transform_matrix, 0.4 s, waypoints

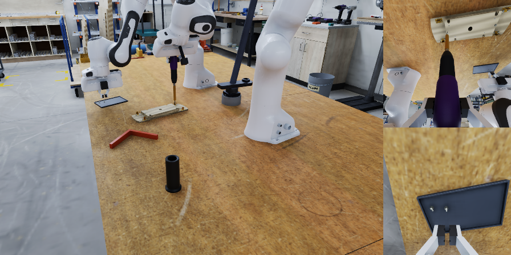R 611 -240 47, 0 1 -100, -99 -12 0, 6. L 305 -11 247, 4 -47 -88, 100 9 0, 34. Camera 692 1173 509, -33 -84 -44, -93 37 0
right matrix: 0.119 -0.993 -0.004 0.611 -0.993 -0.119 0.010 -0.240 -0.010 0.002 -1.000 0.047; gripper: 0.006
left matrix: -0.075 0.996 0.044 0.305 0.876 0.087 -0.475 -0.011 -0.477 0.002 -0.879 0.247; gripper: 0.034

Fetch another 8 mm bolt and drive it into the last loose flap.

right matrix: 0.135 -0.991 -0.001 0.612 -0.991 -0.135 0.002 -0.241 -0.002 0.001 -1.000 0.040; gripper: 0.008
left matrix: -0.075 0.996 0.043 0.305 0.875 0.087 -0.476 -0.011 -0.478 0.002 -0.879 0.248; gripper: 0.000
